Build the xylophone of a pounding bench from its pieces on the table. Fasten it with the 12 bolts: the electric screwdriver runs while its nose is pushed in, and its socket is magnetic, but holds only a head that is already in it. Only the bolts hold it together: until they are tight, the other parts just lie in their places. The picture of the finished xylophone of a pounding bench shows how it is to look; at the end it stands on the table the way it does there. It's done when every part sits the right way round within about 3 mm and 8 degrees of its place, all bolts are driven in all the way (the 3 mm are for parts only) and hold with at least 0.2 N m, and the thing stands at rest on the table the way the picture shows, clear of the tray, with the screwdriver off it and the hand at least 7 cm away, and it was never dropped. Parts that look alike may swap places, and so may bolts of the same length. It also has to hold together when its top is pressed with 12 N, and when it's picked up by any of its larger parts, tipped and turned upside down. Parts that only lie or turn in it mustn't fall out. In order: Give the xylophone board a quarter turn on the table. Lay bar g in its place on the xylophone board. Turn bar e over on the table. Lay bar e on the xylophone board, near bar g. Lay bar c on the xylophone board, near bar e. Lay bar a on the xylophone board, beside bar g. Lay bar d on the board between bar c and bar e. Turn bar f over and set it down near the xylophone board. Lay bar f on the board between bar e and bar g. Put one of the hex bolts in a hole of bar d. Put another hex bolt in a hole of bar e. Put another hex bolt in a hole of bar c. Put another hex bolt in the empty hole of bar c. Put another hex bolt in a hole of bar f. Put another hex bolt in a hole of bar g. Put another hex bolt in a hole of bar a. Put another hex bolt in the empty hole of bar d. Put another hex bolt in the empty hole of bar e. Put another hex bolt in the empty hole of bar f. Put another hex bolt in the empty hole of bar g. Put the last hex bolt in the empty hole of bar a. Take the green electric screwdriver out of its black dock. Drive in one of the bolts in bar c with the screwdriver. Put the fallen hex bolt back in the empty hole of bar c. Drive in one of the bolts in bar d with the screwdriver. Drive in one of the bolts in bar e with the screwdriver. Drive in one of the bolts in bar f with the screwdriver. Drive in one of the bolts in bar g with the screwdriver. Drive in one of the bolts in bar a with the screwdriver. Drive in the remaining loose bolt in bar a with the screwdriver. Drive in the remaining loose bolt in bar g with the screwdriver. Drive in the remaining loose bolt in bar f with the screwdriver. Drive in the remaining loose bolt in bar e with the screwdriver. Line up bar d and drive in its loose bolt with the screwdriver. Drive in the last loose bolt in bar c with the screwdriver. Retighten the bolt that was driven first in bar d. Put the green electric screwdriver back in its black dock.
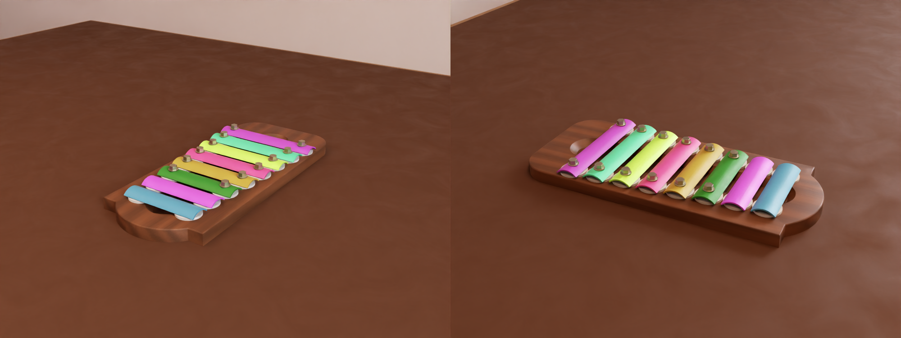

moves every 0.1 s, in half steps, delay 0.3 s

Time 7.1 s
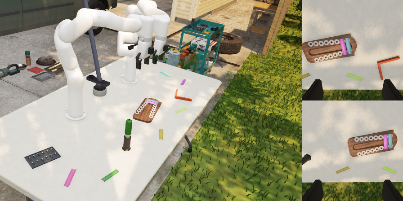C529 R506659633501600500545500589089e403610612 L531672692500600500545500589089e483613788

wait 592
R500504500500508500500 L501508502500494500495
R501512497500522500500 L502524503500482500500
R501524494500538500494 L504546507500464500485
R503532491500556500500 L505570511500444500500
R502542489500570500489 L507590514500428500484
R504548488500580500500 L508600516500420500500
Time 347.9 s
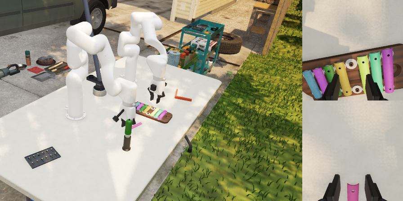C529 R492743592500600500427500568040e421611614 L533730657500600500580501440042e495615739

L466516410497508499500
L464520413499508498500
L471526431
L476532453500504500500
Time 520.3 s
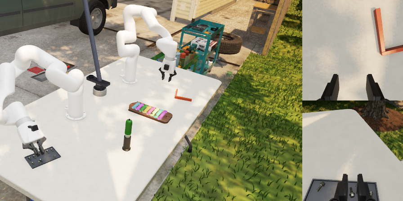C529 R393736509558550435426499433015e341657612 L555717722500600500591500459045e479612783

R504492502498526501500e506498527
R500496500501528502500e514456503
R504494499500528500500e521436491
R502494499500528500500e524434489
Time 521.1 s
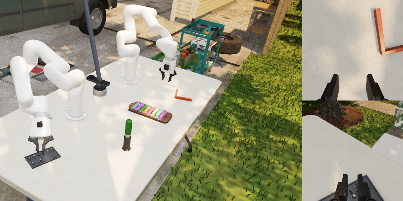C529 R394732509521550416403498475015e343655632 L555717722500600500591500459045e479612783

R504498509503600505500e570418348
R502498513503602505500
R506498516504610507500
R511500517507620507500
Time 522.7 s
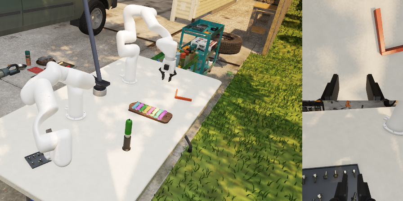C529 R405735519464548580587488547015e397654551 L555717722500600500591500459045e479612783

R502522499
hold
hold
hold
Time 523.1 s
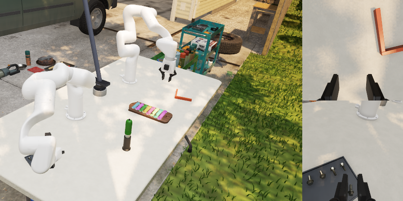C529 R407741518490550586597486519015e402655550 L555717722500600500591500459045e479612783

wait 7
R500502500
R499504498e511502498
R499506498501500502500
R500508500e515506497
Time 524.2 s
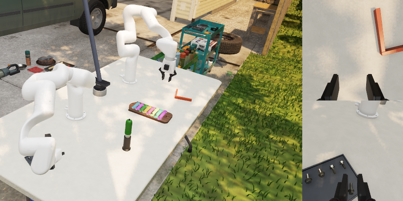C529 R407742518490550586597486519015e402655550 L555717722500600500591500459045e479612783

R498510501
R500512500e513504498
R500510500
hold
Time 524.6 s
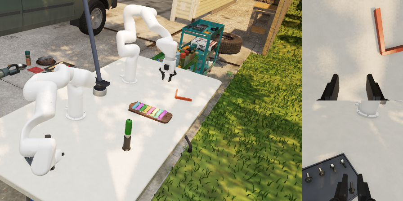C529 R407743517490550586597487519015e404656550 L555717722500600500591500459045e479612783

hold
R500500500500500500493
hold
hold
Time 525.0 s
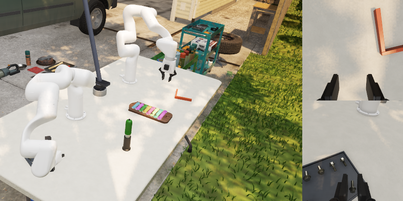C529 R407745517490550586597487519015e406657549 L555717722500600500591500459045e479612783

hold
hold
R500500500500500500496
R500500500500500500496
R500500500500500500504
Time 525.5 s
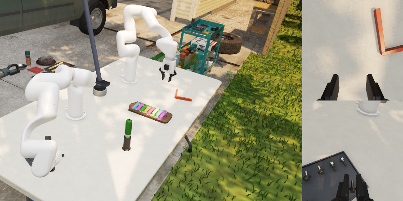C529 R407745517490550586597487519011e406657549 L555717722500600500591500459045e479612783

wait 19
R498486501e512490504
R501468504500498500500
R503458519496492498500e517446525
R503460544493486497500
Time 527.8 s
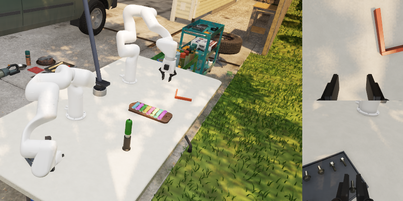C529 R407745517490550586597487519010e406657549 L555717722500600500591500459045e479612783

R507472572491478497500
R507482594488472496500
R510490606488468493500
R509488607487468492500
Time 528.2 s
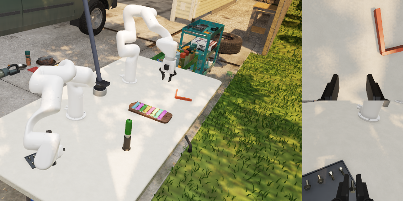C529 R407738522486551585596486524010e409647554 L555717722500600500591500459045e479612783

R514488608487468492500
R518490610486466490500
R521490608486464490500
R528490604486464490500
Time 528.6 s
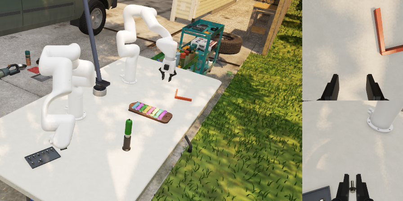C529 R409735543471559576588485545010e412626572 L555717722500600500591500459045e479612783

R539492602487462487500
R546492599488460486500
R555494593489458483500e501490643
R560496587492460484500
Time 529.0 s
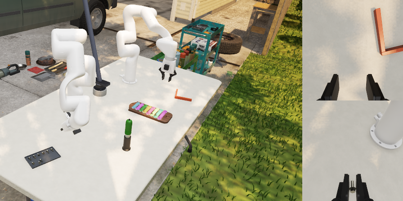C529 R414733565458568560572485568010e415613597 L555717722500600500591500459045e479612783

R568496584491458482500
R574496578492458481500
R581496576496458479500
R585496573497458478500
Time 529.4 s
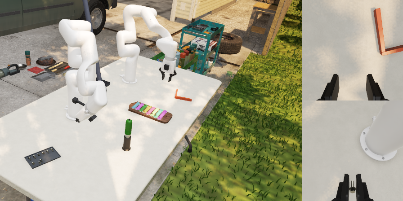C529 R426732585450578539546485588010e415610626 L555717722500600500591500459045e479612783

R589496573497458478500
R588498571500460478500
R592498571502458477500
R595498571503456479500
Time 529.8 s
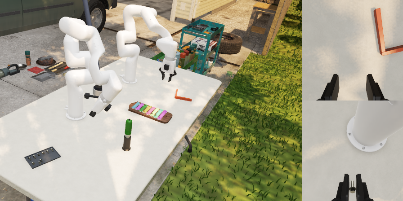C529 R442731601452586518514487598010e405614643 L555717722500600500591500459045e479612783

R597496567503458479500
R600498561504458478500
R606500552507458478500
R609500545508458480500
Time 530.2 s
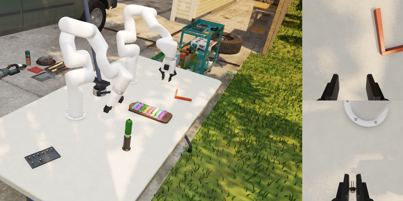C529 R461731615462592504481488598010e400614643 L555717722500600500591500459045e479612783

R613500536508462480500
R616500531508462480500
R616504519509464482500
R618506511509466482500
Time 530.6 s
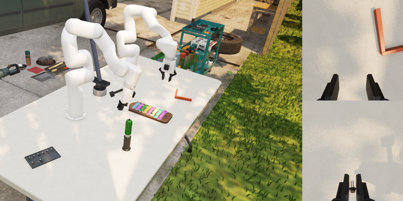C529 R481731626475597498452490587010e409611634 L555717722500600500591500459045e479612783

R619506498509468484500
R621504494510470486500
R615506493511472488500
R614508491511472488500
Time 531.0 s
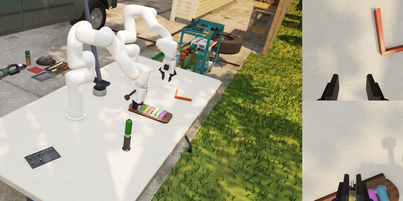C529 R504732630488599498430492571010e425611617 L555717722500600500591500459045e479612783

R603508492509474489500
R591508492508478490500
R559514495506484494500
R534520497
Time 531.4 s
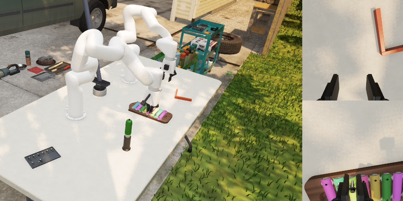C529 R528733629496600504415495553010e442620601 L555717722500600500591500459045e479612783

R514524496502498499500
R505522497
R501514497
hold
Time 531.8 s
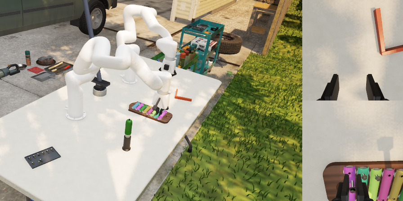C529 R542736628499600508409496542010e452627596 L555717722500600500591500459045e479612783

hold
hold
hold
hold
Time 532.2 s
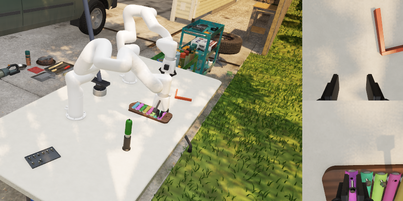C529 R543739628500600508409496542010e453628595 L555717722500600500591500459045e479612783

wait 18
R501504497503498501500
R499506496
R499506496
hold
R500502500
R500502500
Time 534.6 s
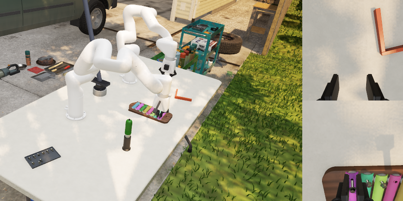C529 R543740627499600509409495541010e454629595 L555717722500600500591500459045e479612783

hold
R501502502
hold
hold
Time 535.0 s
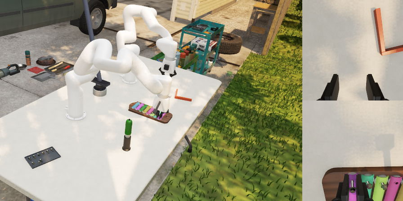C529 R543740627499600509409496541010e454629594 L555717722500600500591500459045e479612783

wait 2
R500500500502500499500
R500502500504500499500
R499504498504500499500e497504485
R499504498506502498500
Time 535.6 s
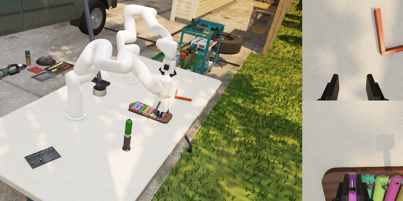C529 R543740627499600509409496541010e454629595 L555717722500600500591500459045e479612783

R499504498509500496500
R499504498511500495500
R498506497509500496500
R498504501507500496500
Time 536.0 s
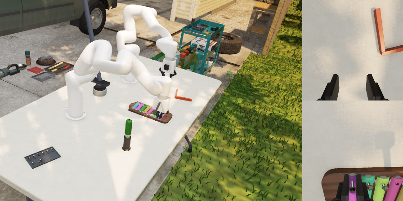C529 R543741627500599513409495541010e454630592 L555717722500600500591500459045e479612783

R500504500
hold
hold
hold
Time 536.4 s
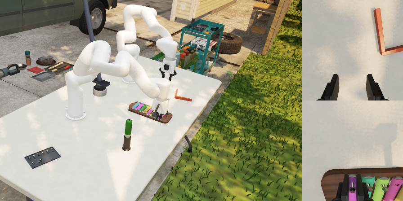C529 R542742627504598519409495541010e452630589 L555717722500600500591500459045e479612783

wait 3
R500500500500500500514
R500500500500500500504
R500496500
R500486500
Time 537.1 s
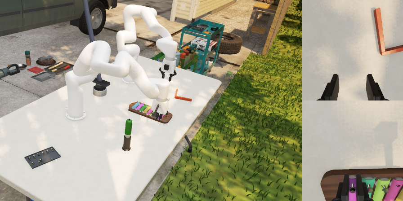C529 R542742627504598519409496541010e452630589 L555717722500600500591500459045e479612783

R500478500
R500476500
R500482500
R500490500
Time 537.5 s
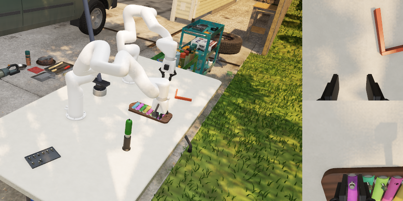C529 R542740627504598519409496541015e452630589 L555717722500600500591500459045e479612783

hold
hold
hold
hold
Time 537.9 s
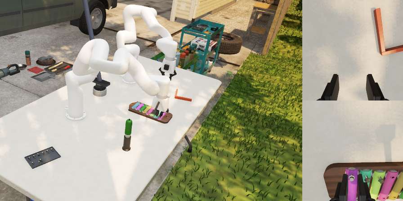C529 R542737627504598519409496541015e450628590 L555717722500600500591500459045e479612783

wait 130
Re502492521
Re500480548
Re502476564
Re501478567
Re500482562
Re500488558
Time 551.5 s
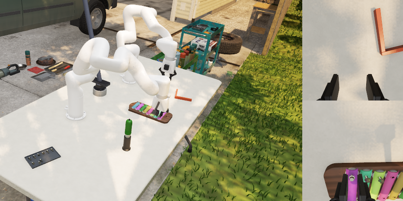C529 R542737627504598519409495541015e450626595 L555717722500600500591500459045e479612783

Re500490558
Re499494556
Re500496555
Re501498552
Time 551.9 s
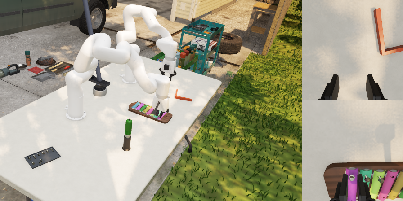C529 R542737627504598520409495541015e450623607 L555717722500600500591500459045e479612783

Re501502552
Re501504552
R487502492497498502500e495500539
R473500477492492503500
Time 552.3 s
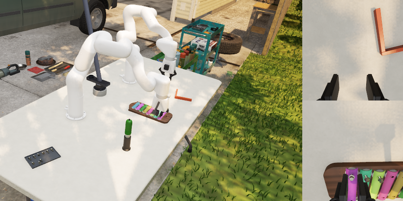C529 R542737627504598520409495541015e450622619 L555717722500600500591500459045e479612783

R455500461488488503500
R440502453486484504500
R429502447484480506500
R419500436480476506500
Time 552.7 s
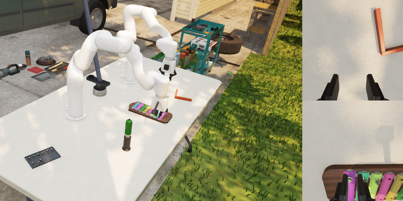C529 R540737625503598518408495538015e449621626 L555717722500600500591500459045e479612783

R415498429479476504500
R413502430479476504500
R412502429478476503500
R411500432478474503500
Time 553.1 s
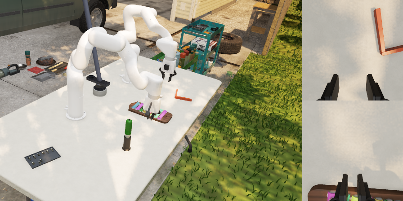C529 R525737613498600506403496525015e441617623 L555717722500600500591500459045e479612783

R413500430479474502500
R413502430479476502500
R413502430478476500500
R410500430477476498500
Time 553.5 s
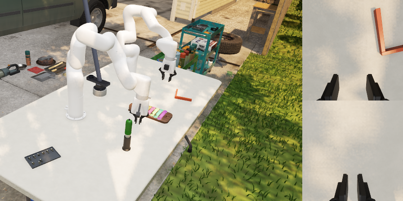C529 R507737599496599490400497508015e427612618 L555717722500600500591500459045e479612783

R416498431479476497500
R416498431481474496500
R413500430479474494500e406512500
R412500429479474494500
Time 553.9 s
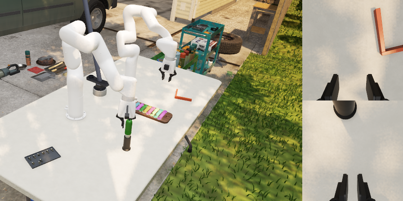C529 R488737584500597475401498490015e411610611 L555717722500600500591500459045e479612783

R413500430479474494500
R417498433478476493500
R414498432480476492500e446518538
R418496430480474492500
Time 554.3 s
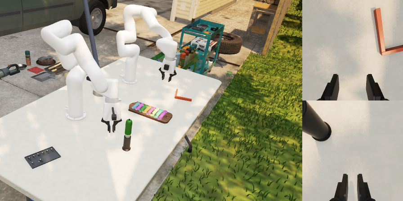C529 R470737569510592462404499472015e391612612 L555717722500600500591500459045e479612783

R414498428480474492500
R413498430482474491500e430536499
R413498426482476488500
R412500429483474489500
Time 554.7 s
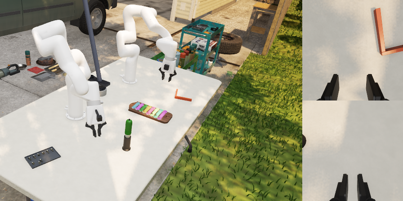C529 R452736555523585452411499455015e379616619 L555717722500600500591500459045e479612783

R412500429483474489500e415572491
R414502432485474488500
R411504432487476487500
R412502429487474484500e451566458
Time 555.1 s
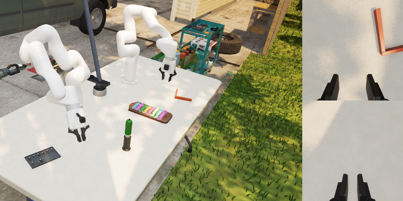C529 R434736541540575447420500439015e362627619 L555717722500600500591500459045e479612783

R415498429487474484500
R411498427486476483500
R420498433489476483500e485552416
R422500437490478485500
